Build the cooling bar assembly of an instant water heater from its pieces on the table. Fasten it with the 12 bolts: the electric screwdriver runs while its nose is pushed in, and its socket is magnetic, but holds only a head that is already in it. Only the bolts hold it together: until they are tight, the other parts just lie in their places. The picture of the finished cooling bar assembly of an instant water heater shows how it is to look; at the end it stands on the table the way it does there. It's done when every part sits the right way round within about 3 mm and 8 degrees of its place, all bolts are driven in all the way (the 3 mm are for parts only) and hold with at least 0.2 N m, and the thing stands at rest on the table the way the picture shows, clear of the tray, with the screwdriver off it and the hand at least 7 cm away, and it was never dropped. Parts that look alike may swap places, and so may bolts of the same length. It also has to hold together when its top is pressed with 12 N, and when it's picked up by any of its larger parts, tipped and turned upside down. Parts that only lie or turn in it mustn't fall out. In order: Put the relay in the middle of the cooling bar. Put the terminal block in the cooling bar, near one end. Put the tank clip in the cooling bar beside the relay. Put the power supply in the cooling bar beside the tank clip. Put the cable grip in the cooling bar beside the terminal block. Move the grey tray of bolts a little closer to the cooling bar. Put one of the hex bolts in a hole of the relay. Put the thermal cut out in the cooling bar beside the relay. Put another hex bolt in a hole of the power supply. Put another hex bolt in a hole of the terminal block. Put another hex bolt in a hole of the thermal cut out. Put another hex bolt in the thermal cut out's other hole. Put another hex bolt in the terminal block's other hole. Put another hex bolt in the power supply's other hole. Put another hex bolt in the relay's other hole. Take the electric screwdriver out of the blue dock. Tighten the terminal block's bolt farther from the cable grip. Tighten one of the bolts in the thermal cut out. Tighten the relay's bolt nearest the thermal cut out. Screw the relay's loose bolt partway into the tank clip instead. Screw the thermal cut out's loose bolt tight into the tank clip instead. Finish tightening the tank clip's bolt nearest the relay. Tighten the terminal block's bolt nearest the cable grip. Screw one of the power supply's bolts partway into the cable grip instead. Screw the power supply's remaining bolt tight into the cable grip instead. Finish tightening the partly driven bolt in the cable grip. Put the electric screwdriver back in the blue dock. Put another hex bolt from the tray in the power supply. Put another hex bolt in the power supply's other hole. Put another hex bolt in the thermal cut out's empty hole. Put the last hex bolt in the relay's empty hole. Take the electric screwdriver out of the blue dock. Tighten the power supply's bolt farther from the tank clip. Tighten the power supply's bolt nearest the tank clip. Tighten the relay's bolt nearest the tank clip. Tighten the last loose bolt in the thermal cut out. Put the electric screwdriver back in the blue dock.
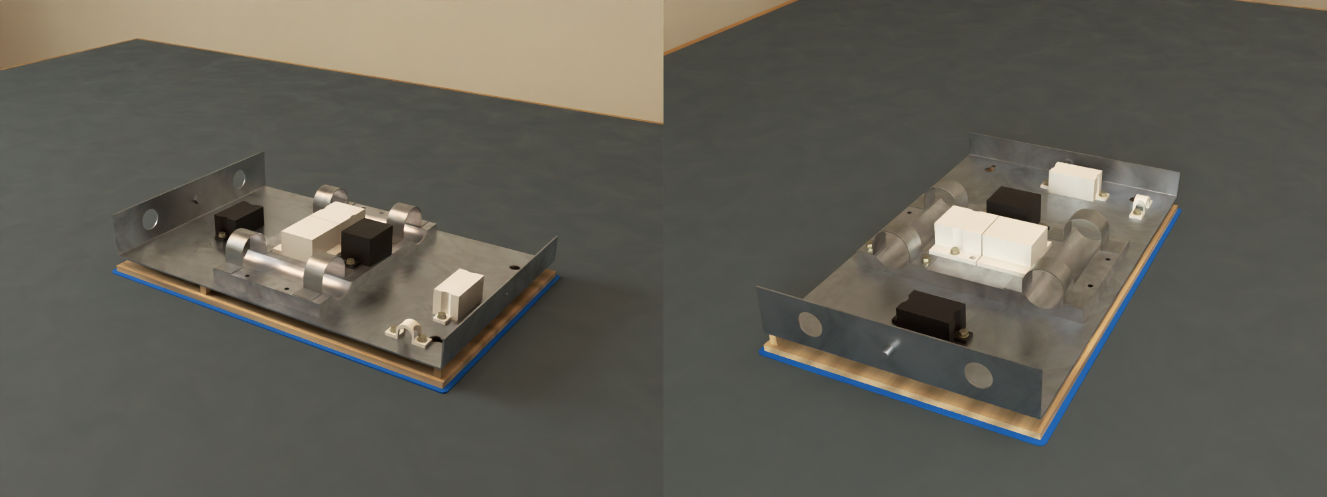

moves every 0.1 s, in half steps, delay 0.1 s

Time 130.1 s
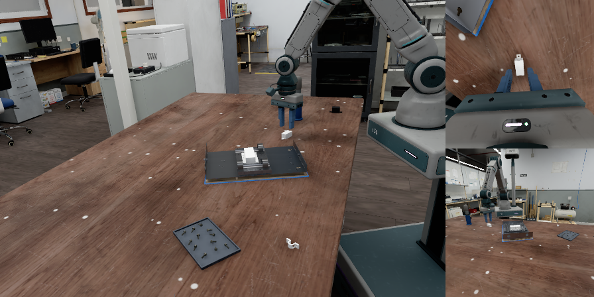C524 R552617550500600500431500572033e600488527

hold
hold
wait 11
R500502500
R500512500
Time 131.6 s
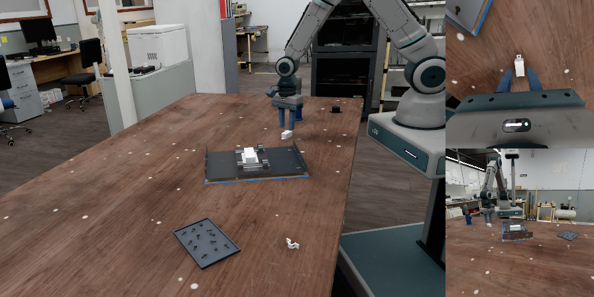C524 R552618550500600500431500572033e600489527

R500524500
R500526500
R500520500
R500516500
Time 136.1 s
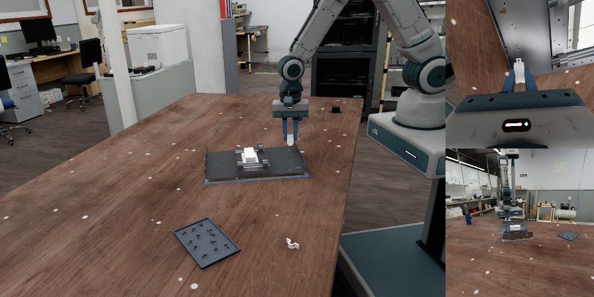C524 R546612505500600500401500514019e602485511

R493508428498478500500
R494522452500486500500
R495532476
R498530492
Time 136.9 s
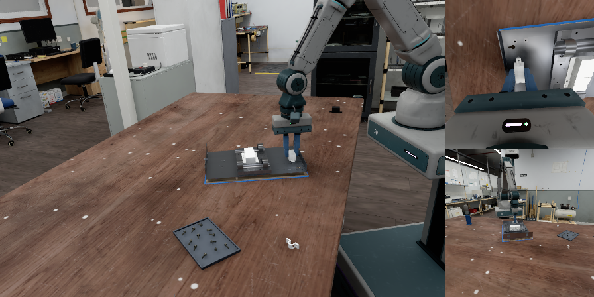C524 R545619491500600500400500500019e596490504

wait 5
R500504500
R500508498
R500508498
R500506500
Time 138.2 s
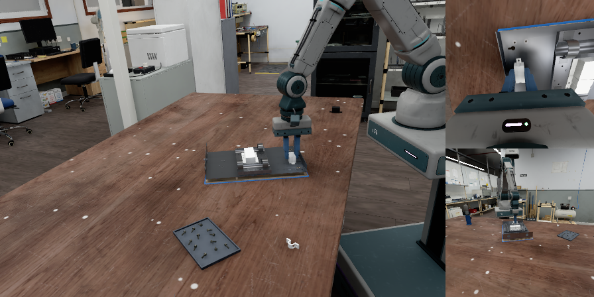C524 R545621491500600500400500500019e595491504

hold
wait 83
R500504500500498500514
R500504500500498500507
hold
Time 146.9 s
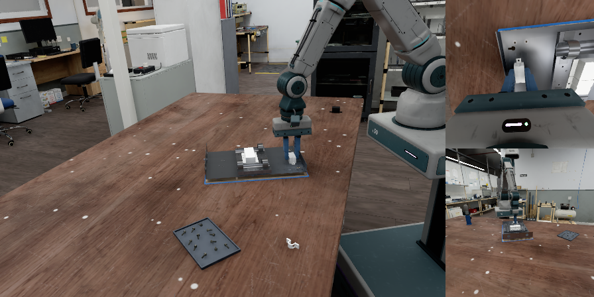C524 R545621491500600500400500499033e595491504

R500500500
R500496500
R500486500
R500474500
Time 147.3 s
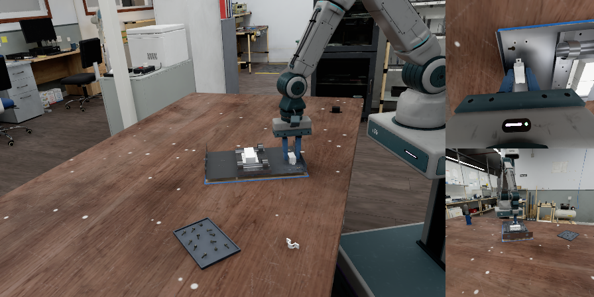C524 R545621491500600500400500499026e595491504

R502466500
R500468500
R500476500
R498484500
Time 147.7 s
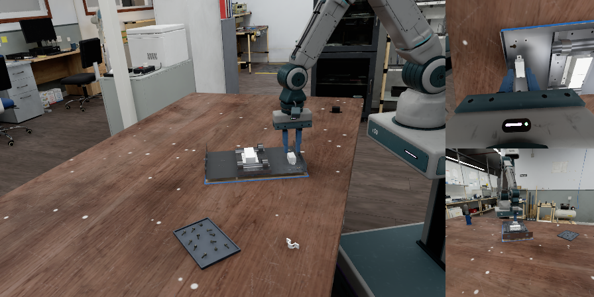C524 R545614491500600500400500499026e599488505

R500492500
hold
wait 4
R500494502e502494494
R500482502e502480494
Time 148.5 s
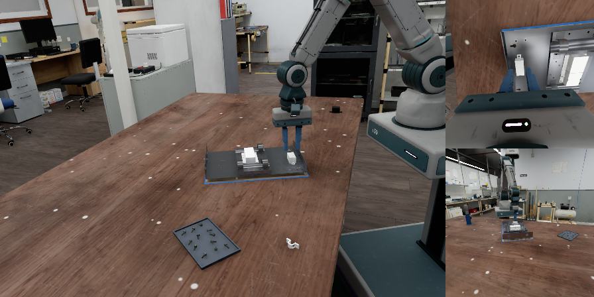C524 R545613491500600500400500499026e600487505

R500464500e500462498
R500452500e500450500
R500446500e498444500
R500446500e498442498
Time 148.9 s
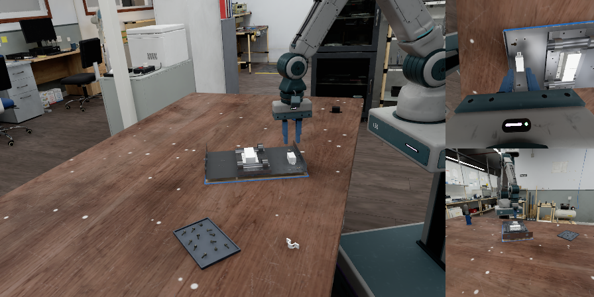C524 R545606491500600500400500499026e600481504

R500452500e496448498
R500466500e494458498
R500484500
hold
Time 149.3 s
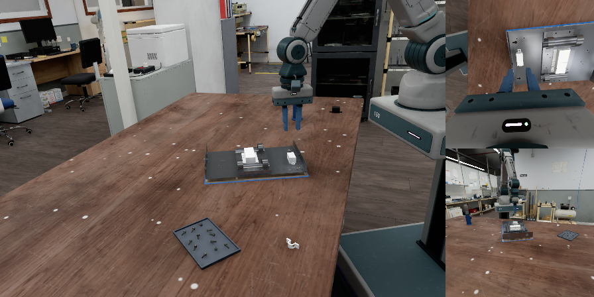C524 R545596491500600500400500499026e600471504

hold
hold
R500498500
hold
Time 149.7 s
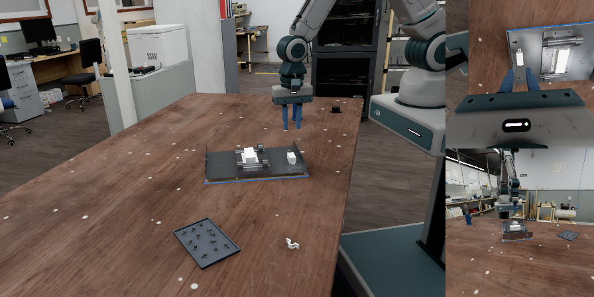C524 R545595491500600500400500499026e600470504

hold
R500500498 B501500503
R502500492 B504500510
R503500482500496500500 B507500520
R505500470500492500500 B511500531
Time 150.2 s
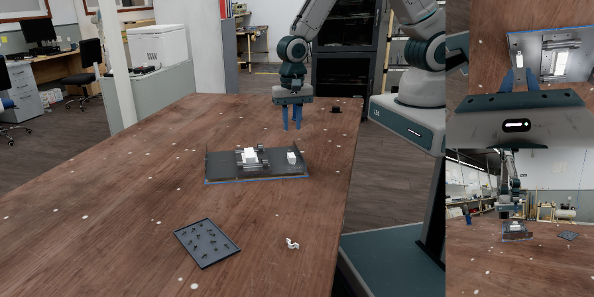C524 R544595488500600500400500497026e600470503

R508500464500492500500 B514501540
R510500463500492500500 B517501548
R510500467500492500500 B520501555
R511498471500492500500 B523501561
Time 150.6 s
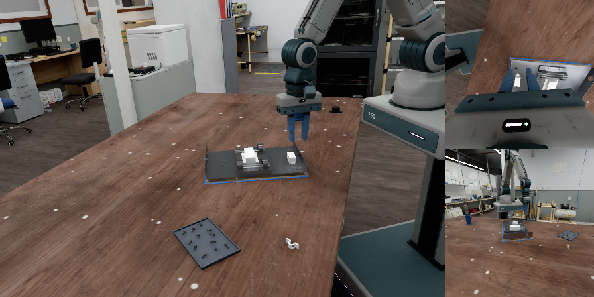C524 R545595464500600500402500479026e596470492

R511500473500492500500 B525502568
R513500475500494500500 B527502574
R515500479500494500500 B529502577
R511500485 B530502579
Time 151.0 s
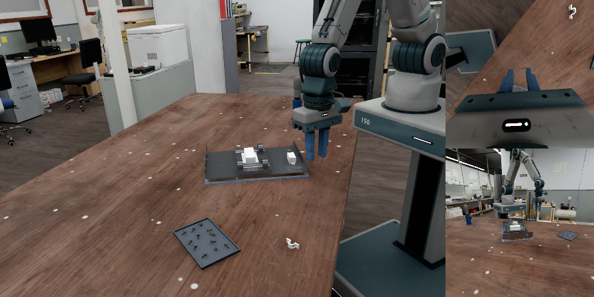C524 R550595433500600500411500455026e593470474

R508500490500498500500 B530502582
R508500492500498500500 B531503585
R508500494 B531503584
R504500496500498500500 B530503582
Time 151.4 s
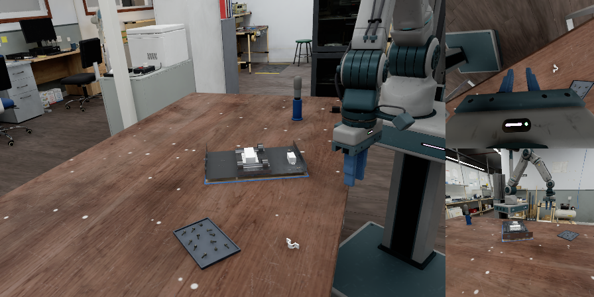C524 R563595401500600500426500433026e593470453

R498498502 B529502577
R492498506498502500500 B528502575
R488500507 B527502571
R488500507500504500500 B524502567
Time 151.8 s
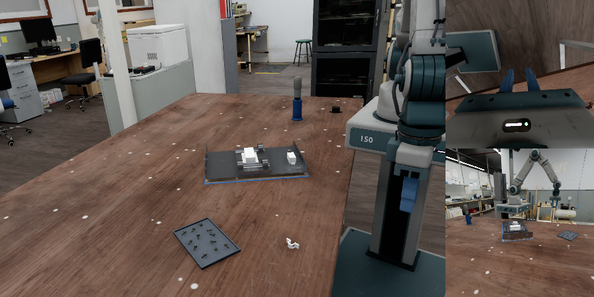C524 R578595378500600500443500418026e597470434

R486500507 B522502559
R480500509500506500500 B519502552
R474500509500508500500 B517501543
R470498509500508500500 B513501534
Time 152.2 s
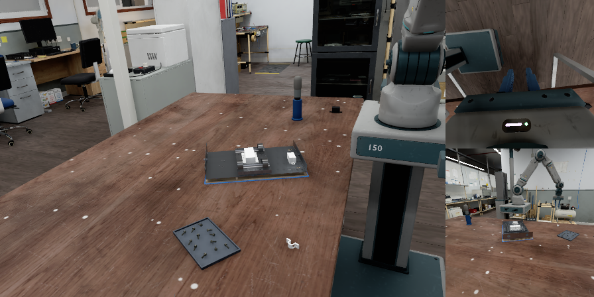C524 R591596363500600500455500411026e602470421

R468498510500508500500 B510501526
R469500512500508500500 B506501519
R469500512500506500500 B503501509
R465500512500508500500 B504501498
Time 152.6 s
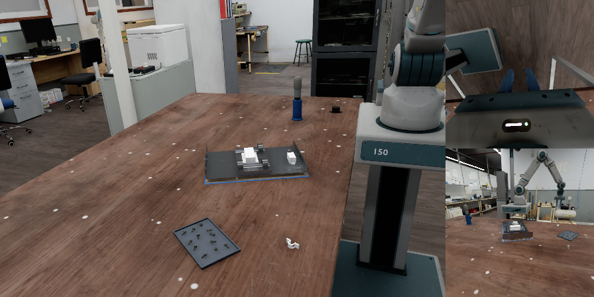C524 R591596359500600500456500410026e602470415

R459498514500510500500 B511501485
R455500514500510500500 B521500470
R447502517500512500500 B531499453
R443502521500514500500 B540498440
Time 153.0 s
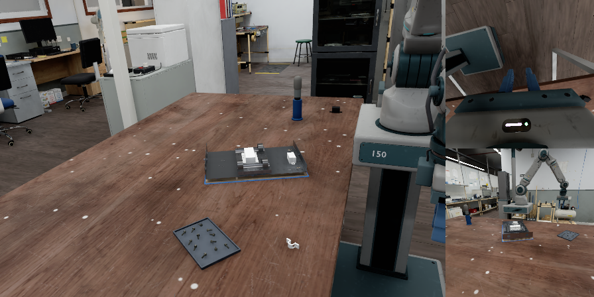C524 R574595359500600500446500416026e596470413

R449500524500514500500 B546497431
R461500522500512500500 B551497424
R471500519500508500500 B555496420
R479500515500506500500 B557495417
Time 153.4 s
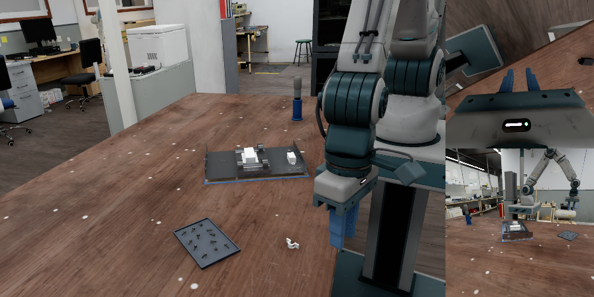C524 R534595359500600500424500434026e572470406

R485502513 B557495417
B555495421
R504500498500498500500 B552496428
R511498487500496500500 B546496436
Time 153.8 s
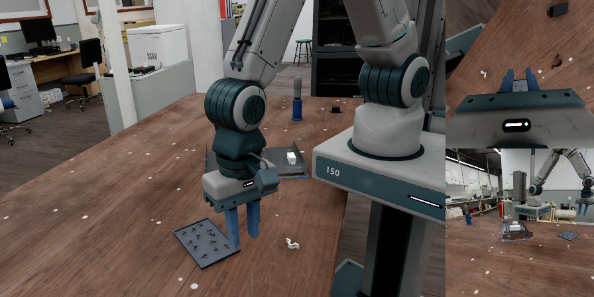C524 R496596365500600500410500456026e544470401

R515498479500494500500 B539497447
R519498475500492500500 B531497458
R522500467500490500500 B522498473
R526500459500488502500 B512498487
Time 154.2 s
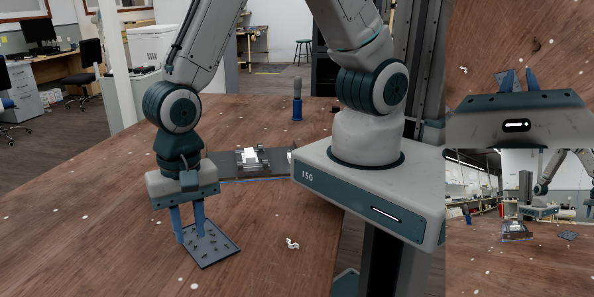C524 R475595368500600500406500465026e525470399

R530498455500488502500
R528498461500490500500
R519498475500494500500
R508500490500496500500
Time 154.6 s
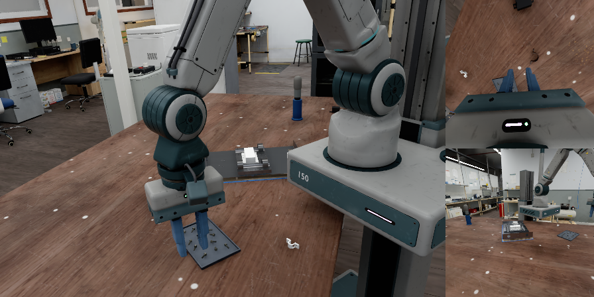C524 R479595359500600500409500459026e524470394

hold
hold
hold
hold
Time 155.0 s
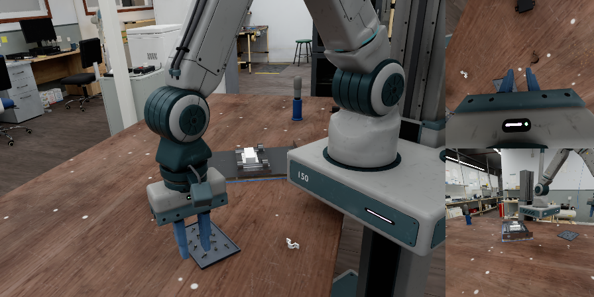C524 R479595358500600500409500458026e524470394

hold
hold
B500500500
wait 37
R500494500
R500476500500498500500
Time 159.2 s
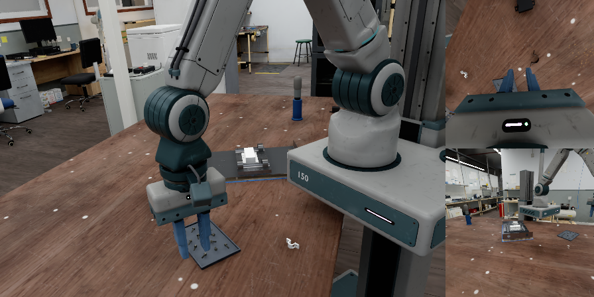C524 R479595358500600500409500458026e524470394

R498462500498494498500
R494468500492484494500
R490488498487474489500
R488506499485468487500
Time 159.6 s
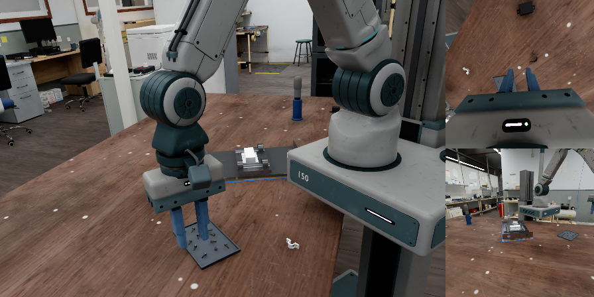C524 R479589358502600498412500453026e526468398

R488516497485466487500
R488520499487466487500
R488522499489466486500
R488522499491466484500
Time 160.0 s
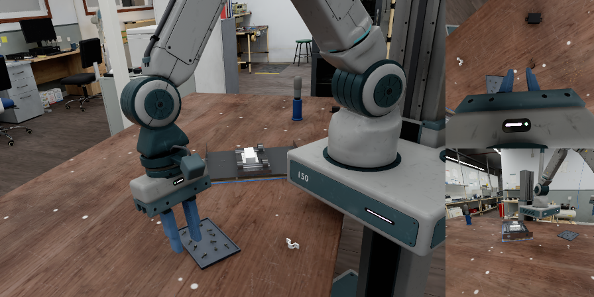C524 R476592358513599490426503433026e517472403

R488520499493466482500
R488522499495466480500
R488522497495466480500
R488522497495466480500
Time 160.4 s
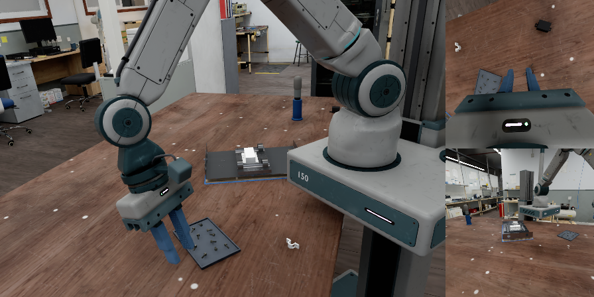C524 R474596357528595490446507416026e506480406

R488520497493466480500
R488522497491468480500
R488522499491468480508
R488522499489470480500
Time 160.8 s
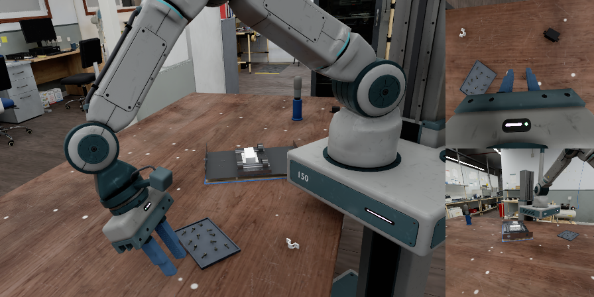C524 R471601357544590494470509405026e495492406

R488522497489470479511
R488522497489470479500
R486524497491468478500
R484528497495468478500
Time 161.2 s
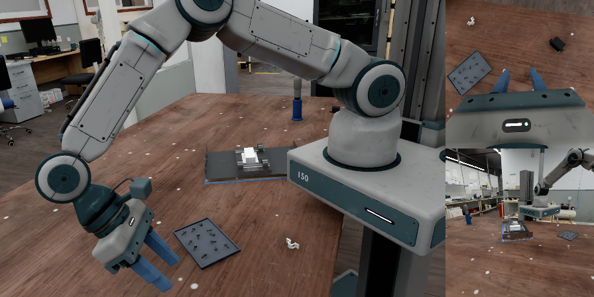C524 R468606356558582499493504400044e487506405

R484534499497470480500
R488542499499474484500
R492544498501482488500
R496538498502490494500
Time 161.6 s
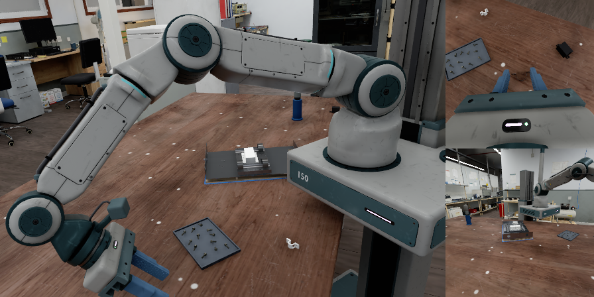C524 R465613356568573511516500401044e482523398

R498528500
hold
hold
hold
